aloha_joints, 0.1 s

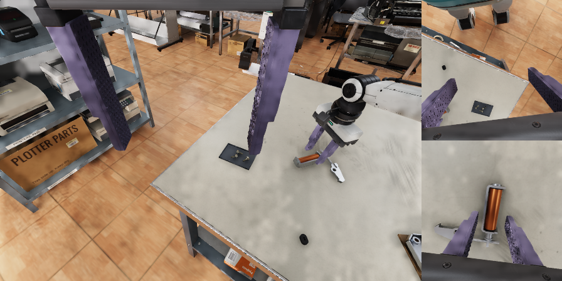R joints 86 34 -107 53 100 -68 -93, 620 -323 802, 9 4 -100, 94 34 10, 49. L joints 119 17 -71 101 -55 109 -85, 304 35 1167, 0 0 -100, 0 100 0, 128. Torso joints 342. Base. Camera 152 4 1314, 71 3 -70, 4 -100 0
[2.078, 0.303, -1.239, 1.768, -0.966, 1.896, -1.490, 1.00, 1.505, 0.597, -1.862, 0.917, 1.739, -1.181, -1.620, 0.38, 0.342, 0.000, 0.000, 0.000]

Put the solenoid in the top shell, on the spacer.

[2.078, 0.303, -1.239, 1.768, -0.965, 1.896, -1.490, 1.00, 1.481, 0.601, -1.860, 0.923, 1.725, -1.150, -1.614, 0.35, 0.342, 0.000, 0.000, 0.000]
